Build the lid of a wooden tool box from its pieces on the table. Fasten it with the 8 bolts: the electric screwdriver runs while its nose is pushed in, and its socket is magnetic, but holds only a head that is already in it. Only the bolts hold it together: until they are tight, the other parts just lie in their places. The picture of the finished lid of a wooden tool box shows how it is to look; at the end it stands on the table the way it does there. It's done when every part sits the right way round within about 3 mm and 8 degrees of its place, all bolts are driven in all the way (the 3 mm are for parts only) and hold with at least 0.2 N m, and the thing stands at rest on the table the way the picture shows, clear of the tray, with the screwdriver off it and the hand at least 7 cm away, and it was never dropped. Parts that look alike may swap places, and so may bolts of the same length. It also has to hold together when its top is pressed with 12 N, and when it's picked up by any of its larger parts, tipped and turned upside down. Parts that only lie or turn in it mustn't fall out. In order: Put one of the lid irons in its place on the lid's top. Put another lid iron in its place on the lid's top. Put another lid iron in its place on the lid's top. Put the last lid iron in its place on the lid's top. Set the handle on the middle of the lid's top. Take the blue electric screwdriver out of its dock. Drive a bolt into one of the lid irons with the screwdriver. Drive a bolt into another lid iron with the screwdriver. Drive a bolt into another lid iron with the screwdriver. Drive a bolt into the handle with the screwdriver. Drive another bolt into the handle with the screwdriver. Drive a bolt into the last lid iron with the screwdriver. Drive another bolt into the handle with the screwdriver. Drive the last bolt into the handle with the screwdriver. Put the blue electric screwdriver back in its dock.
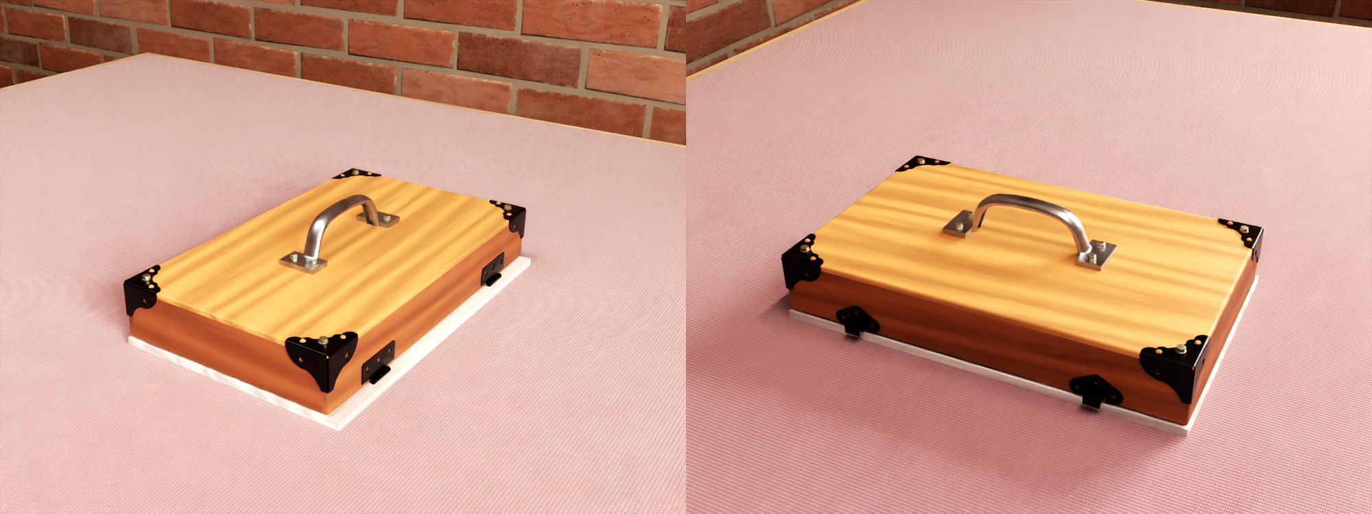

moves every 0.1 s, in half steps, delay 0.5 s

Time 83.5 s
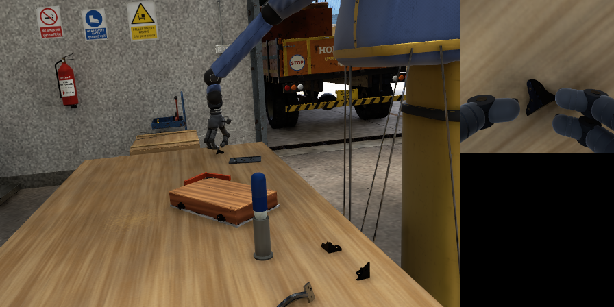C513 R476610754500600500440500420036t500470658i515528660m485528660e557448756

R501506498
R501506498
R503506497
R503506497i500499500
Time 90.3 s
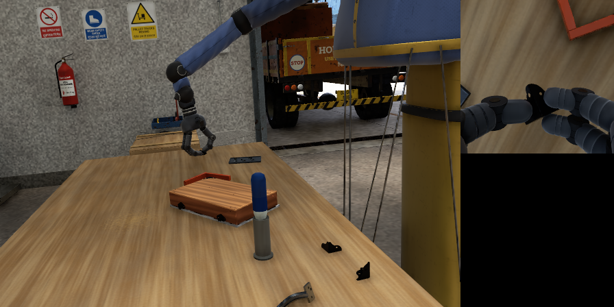C513 R461597671520598500415517451010t500483656i515516660m485516660e517459729

R482494406504514493500e435484414
R484494405504512493500e443498415
R484494405503512493500e446492410
R484494405503514495500
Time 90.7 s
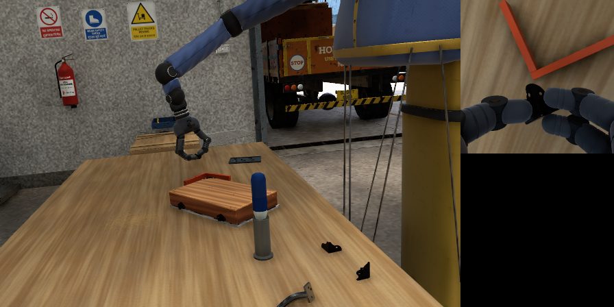C513 R457596650525597500411523460010t500483657i515516660m485516660e504459715

R484496403505514495500
R486500405504514493500e462522408
R484500405504514493500e460500398
R484500405505512495500e463498394
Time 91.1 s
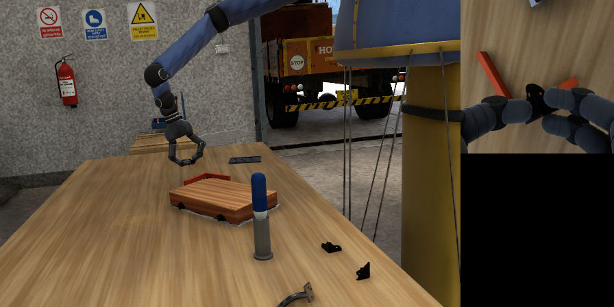C513 R454596630530595501409529470010t500483657i515516660m485516660e490455697

R482500404505512495500
R487504407505512495500
R487504411505512495500e481524400
R488504421505510497500e483508401
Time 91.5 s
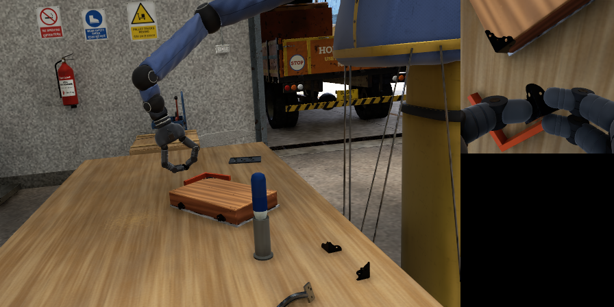C513 R450595609535594500408535481010t500483657i515516660m485516660e481457678

R487508427503508497500e486502403
R490508439502506500500
R496510456502504500500
R498506472
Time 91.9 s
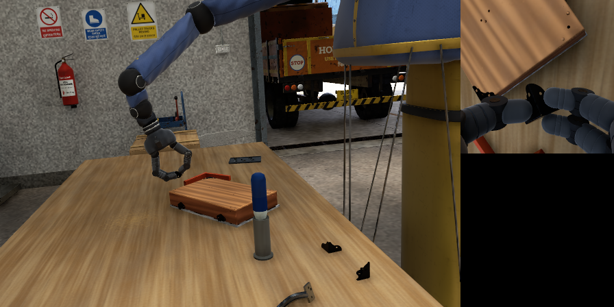C513 R446596589540592500409540491010t500483657i515516660m485516660e475459656

R498502482
R500500492
Rm500487491
hold
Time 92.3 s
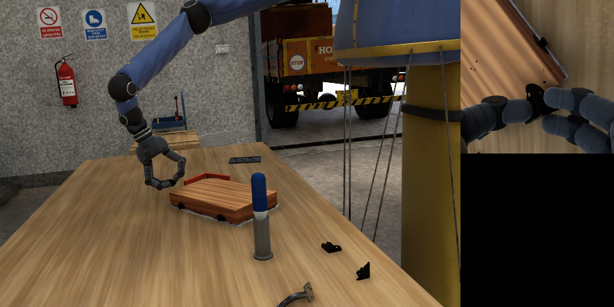C513 R443599573543590500410543498010t500483657i515516660m485516660e472460638

hold
hold
hold
hold
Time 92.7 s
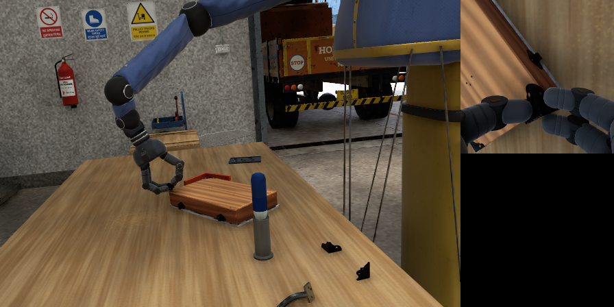C513 R442600569543590500410543499010t500483657i515516660m485516660e472461632

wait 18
R504498499
R504500499
R506504499502500501500
R506506499503500503500
R506506499503498505500
R504506499
R504506499502500501500
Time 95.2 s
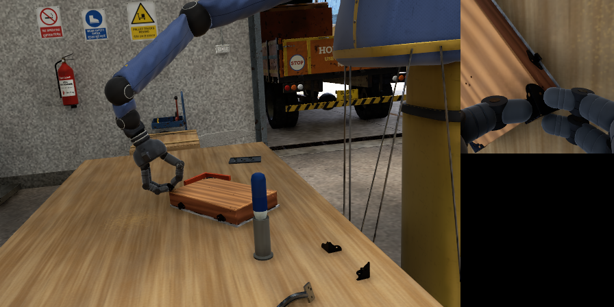C513 R443600569543590500410543499010t500483657i515516660m485516660e472462633

R504504499
R504502499
R502502500
R502504500
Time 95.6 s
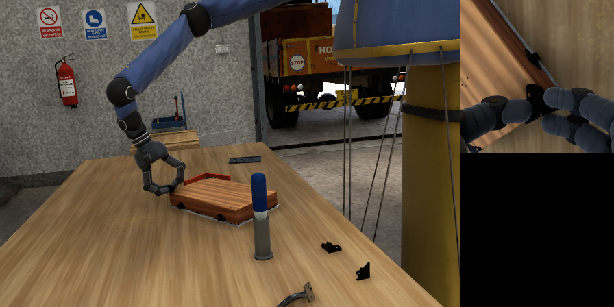C513 R443602569541591502409541499010t500483657i515516660m485516660e472462633

R501504498
R502496500
hold
Rt500509497
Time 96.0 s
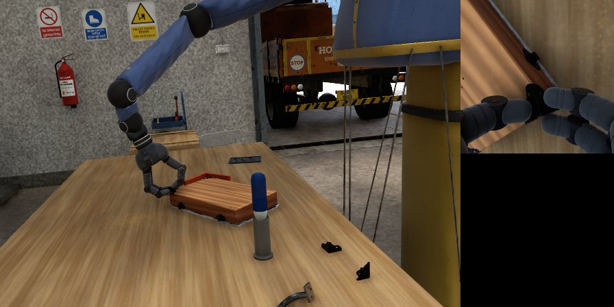C513 R443603569541591503409541499010t500483657i515516660m485516660e473463632

R503498497
hold
hold
Rt500507497i500491495m500489493
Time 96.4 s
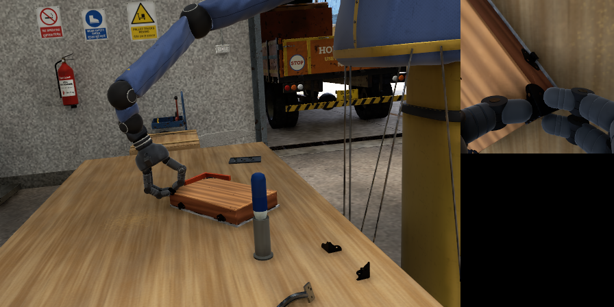C513 R443604569541591503409541499010t500483657i515516660m485516660e473464632

Rt500503499i500497498m500496497
R504496499t500499500i500501500m500501500
R506496499t500498500i500502500m500502500
R508496498t500499500i500501500m500501500
R510498498t500498500i500502500m500501500
R510498500t500497500i500503500m500503500
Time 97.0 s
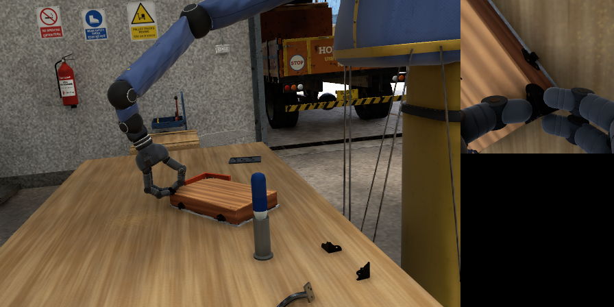C513 R443604569541591503409541499010t500483657i515516660m485516660e473463632

R510500500t500491501i500510500m500510500
R512502499t500497501i500505500m500506500
R512502499t500490501i500513500m500513499
R508500498t500497501i500503500m500504500
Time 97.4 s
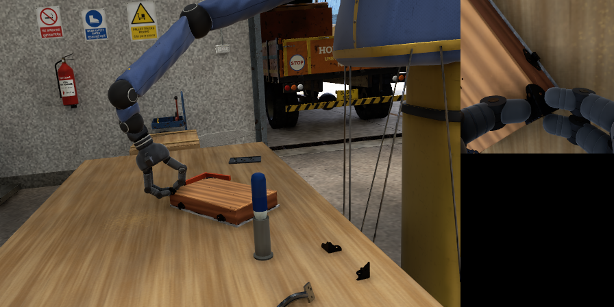C513 R444604569540591503409540499013t500482657i515517660m485517660e473463632

R508500498t500491501i500509500m500509500
R508500498t500494501i500504500m500504500
Rt500494501i500503500m500503500
Rt500497500
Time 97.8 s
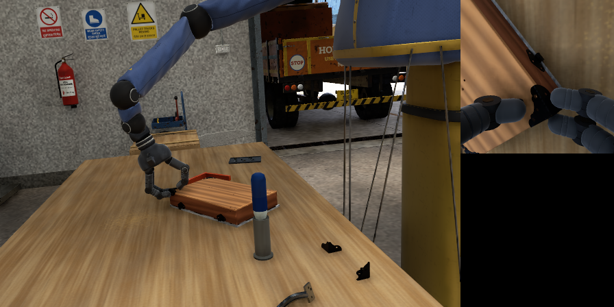C513 R446604569540591503409541499026t500476658i515524660m485524660e473464633

R502498500t500499499
hold
hold
R502496500
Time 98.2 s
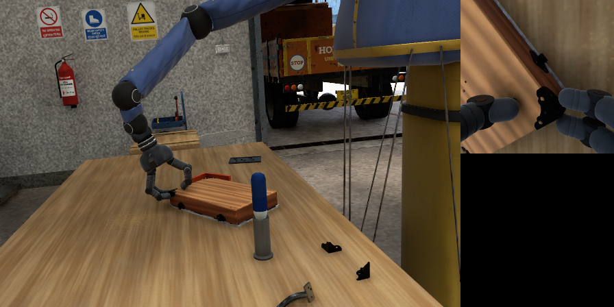C513 R447605569540591503409541499042t500468659i515532660m485533660e473464634

R500496500
R498494499
R498488499
R500482498
R504482499
R508486498
R510492500
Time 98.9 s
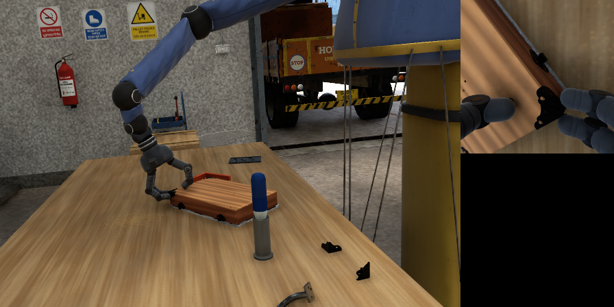C513 R447605570540591503409541499045t500466658i515533660m485533660e473464634

R510496500
R510498498
R510498498
R508498500
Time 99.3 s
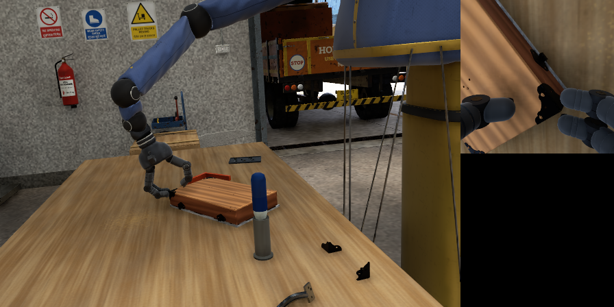C513 R446602569540591503409540499045t500466658i515533660m485533660e473463635

R506498501m500499500
R502496500i500498500
R498492500m500498500
R494478499i500497500
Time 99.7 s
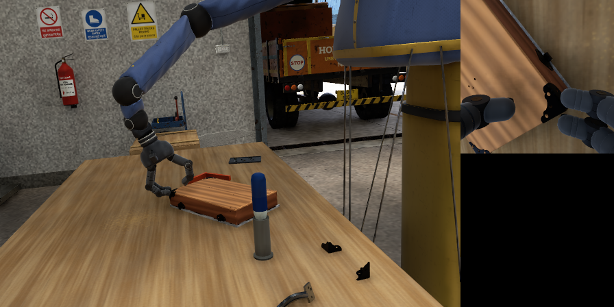C513 R448602569540591503408540499045t500466658i515533660m485533660e473463636

R491464498
R493460497i500499500
R498466499i500501500e495478497
R500480498
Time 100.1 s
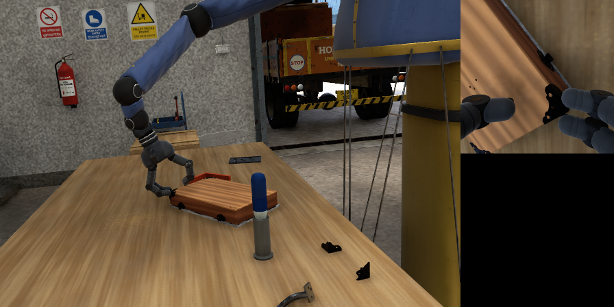C513 R448601569540591503408540499046t500466658i515534660m485534660e473462637

hold
R502498500
hold
hold
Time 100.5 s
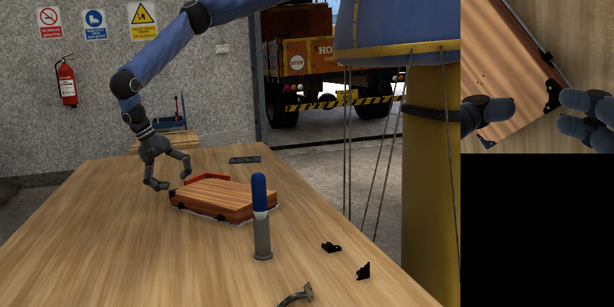C513 R446596569540591503409540499043t500466658i515531660m485532660e472459638

hold
hold
hold
hold
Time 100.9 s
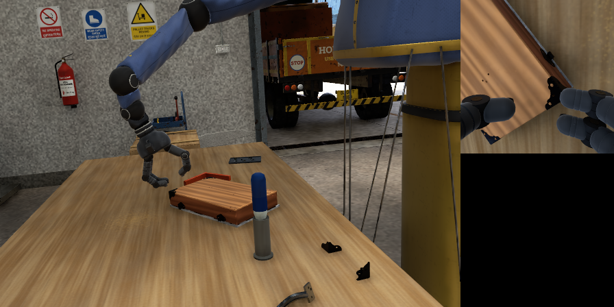C513 R446594569540591503409540499044t500466658i515532660m485532660e471457638

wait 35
R503494497
R505486497
R511476495499496502500
R519464492495490505500
R527450485494482508500i500501500m500501500
R538438479490472511500
R547432475487462513500
R555432471485456516500e499444531
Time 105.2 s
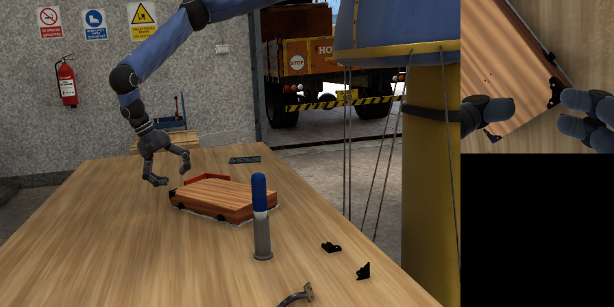C513 R446592569540591503408540499044t500466658i515533660m485532660e471456638

R556436468485454516500
R560440468487452515500
R562442467488450517500
R564444467490450517500e498450499
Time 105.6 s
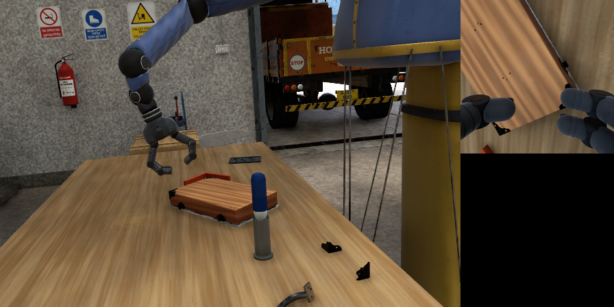C513 R452581566533594503407533481045t500466658i515533660m485533660e471449645

R568448464491452516500
R567450462493454516500
R568458464497458513500
R558460466498468511500e497468468
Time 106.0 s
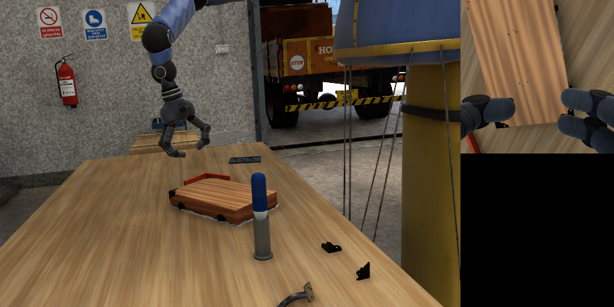C513 R464568559519598502417517446045t500466658i515533660m485533660e471437651

R549470472500478508500
R535480482499488504500
R522486487
R513496493
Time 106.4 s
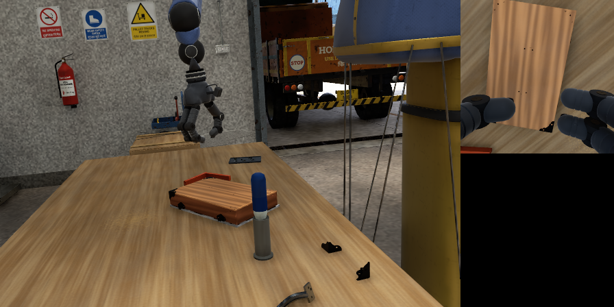C513 R478558552506600501440504420045t500466658i515533660m485533660e470427649

hold
hold
hold
hold
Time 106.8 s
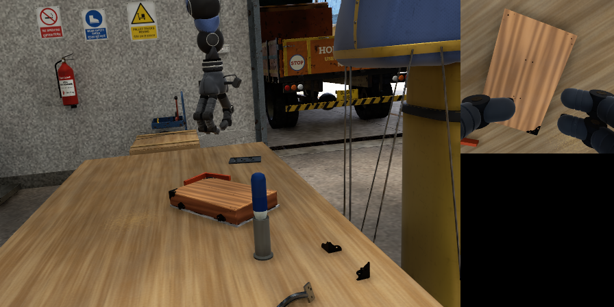C513 R486552547500600500452500412045t500466658i515533660m485533660e469421643

B497504503
B490512509
B482522516
B474531523
B468538529
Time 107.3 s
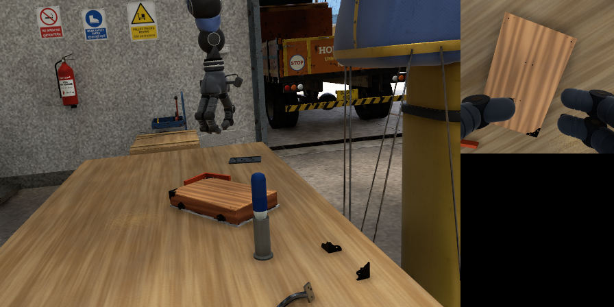C513 R487552547500600500452500412045t500466658i515533660m485533660e469422642

B463543533
B460546536
B458548538
B460547536
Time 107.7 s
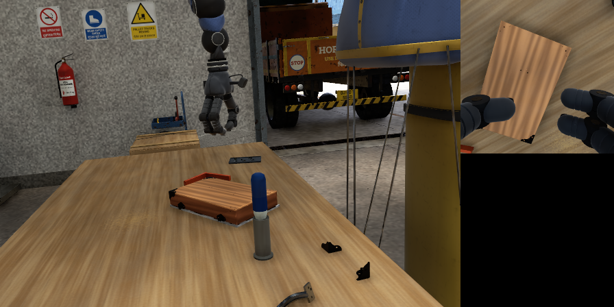C513 R492552539501600499455500411045t500466658i515533660m485533660e472421633

B463544534
B467538530
B473531524
B482523517
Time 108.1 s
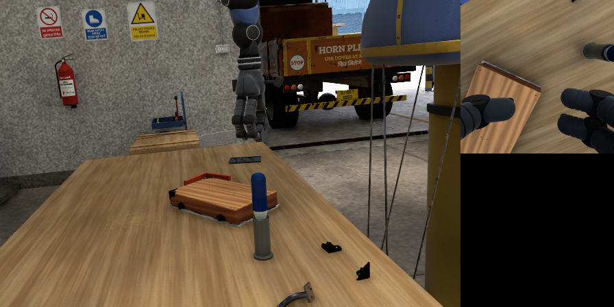C513 R515552509500600500463500407045t500466658i515533660m485533660e485421602

B490513509
hold
hold
hold
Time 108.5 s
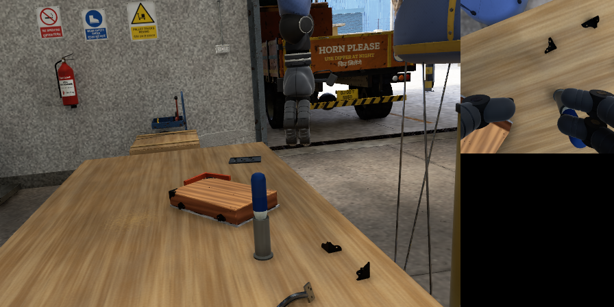C513 R540552481500600500473500404045t500466658i515533660m485533660e501422571

hold
hold
hold
hold
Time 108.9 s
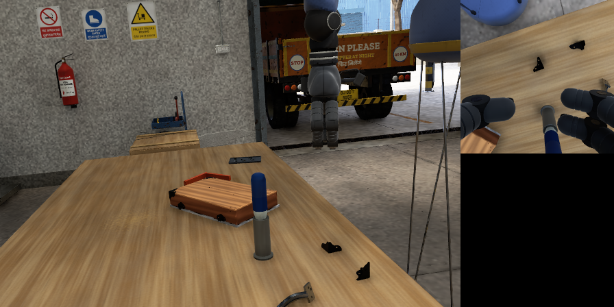C513 R549552472500600500476501403045t500466658i515533660m485533660e507422561

hold
hold
hold
hold
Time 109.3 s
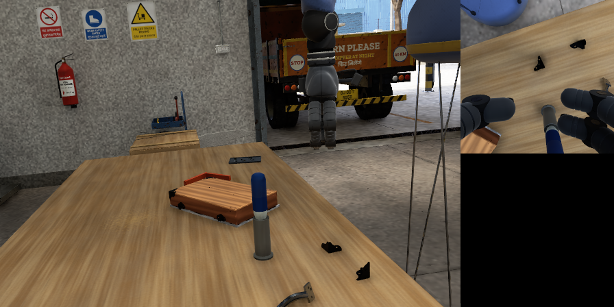C513 R548552473500600500476500403045t500466658i515533660m485533660e507422561

hold
hold
hold
hold
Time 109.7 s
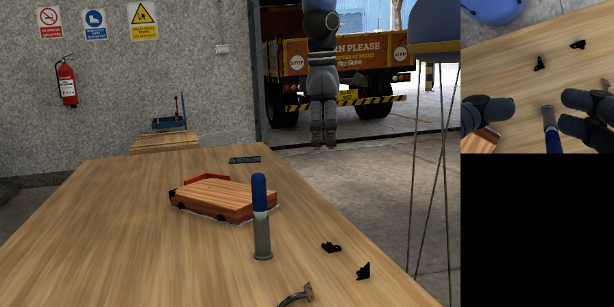C513 R548552473500600500476500403045t500466658i515533660m485533660e507422561

hold
hold
hold
hold
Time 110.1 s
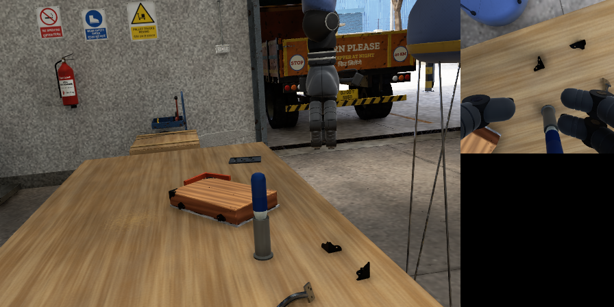C513 R549552473500600500476500403045t500466658i515533660m485533660e507422561

Rt500499500m500501500
R503502497500492500500t500497502i500502501m500503501
R503508497500480500500t500499501i500501500m500501500
R503518497500460500500t500496506i500507509m500507509
R503530497500440500500t500496507i500503504m500503504e502506489
R503538497500424500500t500492511i500509514m500509514
R503542495500414502500t500492513i500508512m500508512
R503544493498410500500t500495507i500506509m500506509e503506479
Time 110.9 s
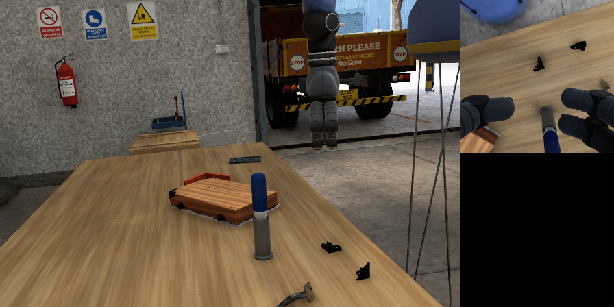C513 R549553473501600500480500402047t500464659i515534661m485534661e507422561

R505548497498408500500t500492505i500505504m500505504
R503544497498406500500t500499501i500501501m500501501
R503544497500408500500t500496501i500504501m500504501e504508474
R503546495500408500500
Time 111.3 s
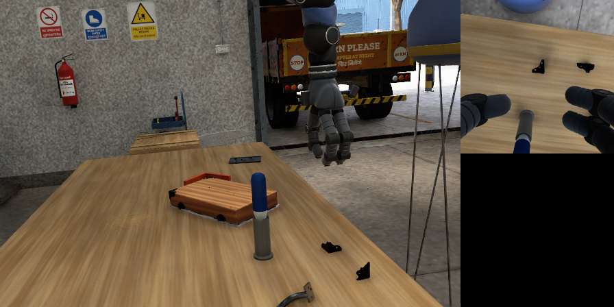C513 R548560472501600500528500404062t500458669i515542671m485542671e507423558

R505548497499406502500t500497500e507504468
R506552499498404500500
R501546498498404500500e508502465
R504548499500404500500
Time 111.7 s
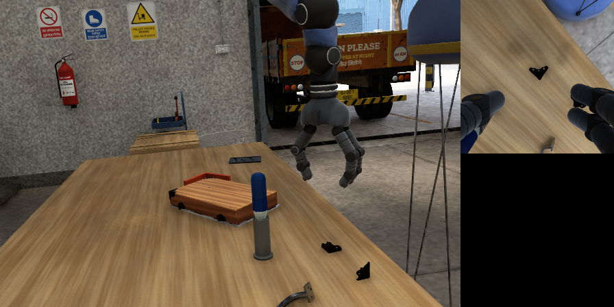C513 R549570471501600500583500444075t500451676i515548678m485548678e508425553

R503546497499412502500e501548498
R503548497498422500500e492596537
R502546501500442500500e491598543
R500536500500462500500
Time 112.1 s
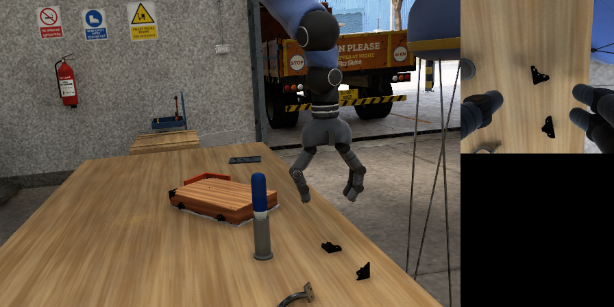C513 R549582471501600500599499512079t500449676i515550678m485550678e510425545

R501528498500480502500
R507520496
hold
hold
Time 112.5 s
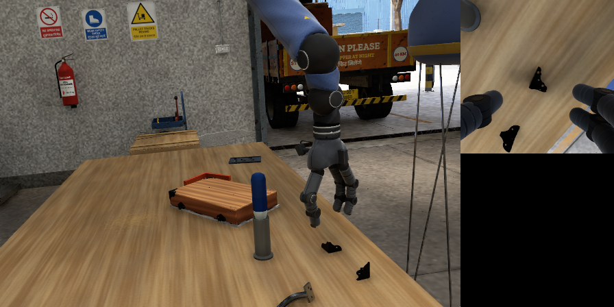C513 R550593470501600500573499568080t500448676i515550678m485550678e511435544

hold
hold
hold
hold
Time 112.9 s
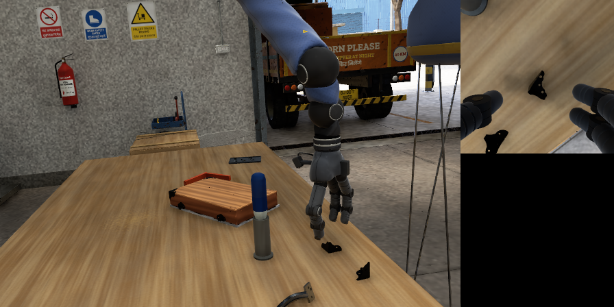C513 R550598470500600501564499577080t500448676i515550678m485550678e511443544

hold
hold
hold
hold
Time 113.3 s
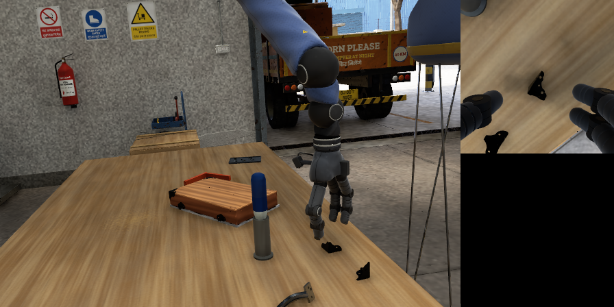C513 R550598470500600500564499577080t500448676i515550678m485550678e511443544

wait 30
R504502501e498512511
R511510504e499536523
R518520508e500552527
R523526509
R521530512
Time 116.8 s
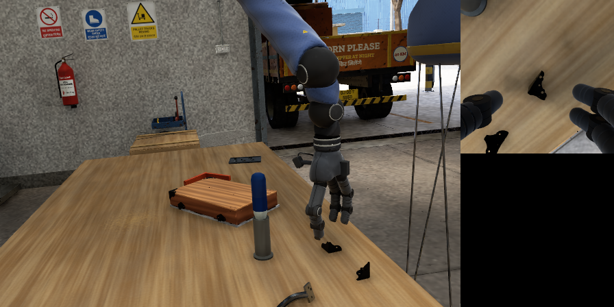C513 R550598470500600500564499577080t500448676i515550678m485550678e511443544

R514526507
R509524504
R507514504
R506506509
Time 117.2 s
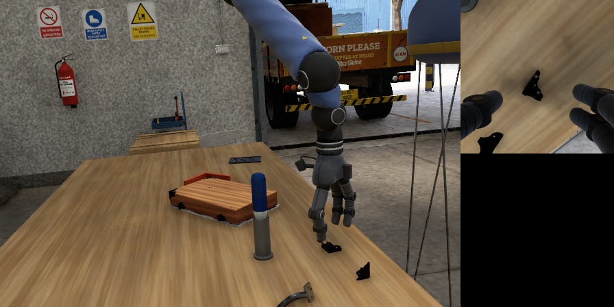C513 R552602472501600501564499577080t500448676i515550678m485550678e511449548

R509500510
R509494510
R509490510
R509488512
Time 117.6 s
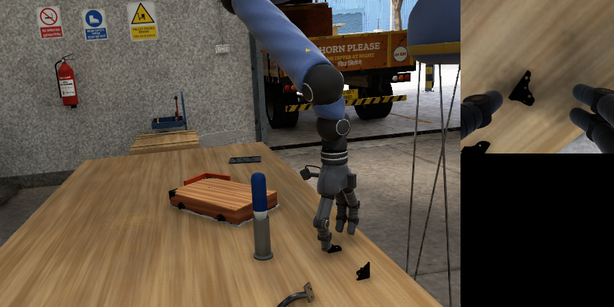C513 R554608473500600501564499577080t500448676i515550678m485550678e512455548

R509488512
R509490512
R511492512
R511494512
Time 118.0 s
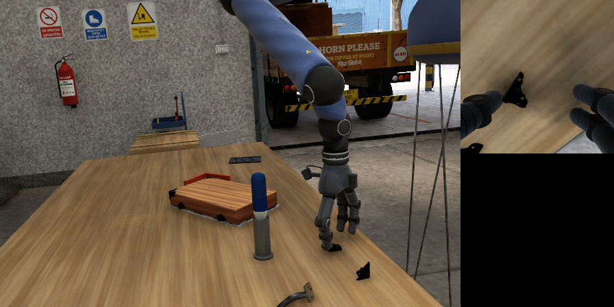C513 R555608476500600500564500577080t500448676i515550678m485550678e511456549

R509494512
R509494514
R509496514
R509498514
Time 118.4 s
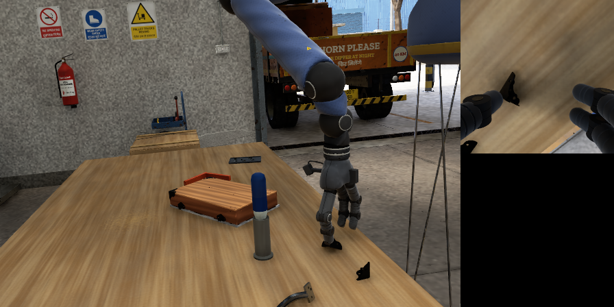C513 R557606478500600500564500577080t500448676i515550678m485550678e511455552

R509496512
R508490508t500502501i500499500m500499500
R505480505t500507500i500495500m500495500
R504476501t500513499i500491499m500491499
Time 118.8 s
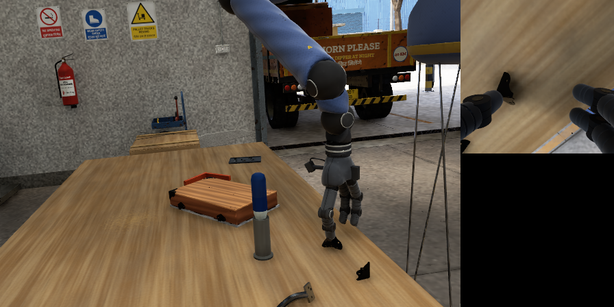C513 R559605481500600500564500577080t500448676i515550678m485550678e510454554

R504476499t500520497i500484498m500484498
R504482499t500522495i500481497m500481497e497484503
R501490498t500517495
R501496498500500500500t500509496i500492498m500492498
